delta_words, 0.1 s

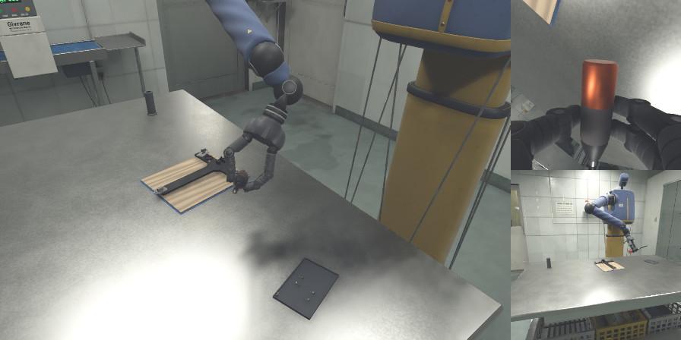R -37 503 736, -46 76 -45, 89 40 -23, 26, tips 0 -25 176, 15 23 178, -15 24 177. Base. Camera 669, 0 54 84, 100 0 0

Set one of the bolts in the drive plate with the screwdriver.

R left 9 up 4 away 28 tipnear 10 cw 9 tipright 6 close 14t500519493i500485494m500484494 B500500500
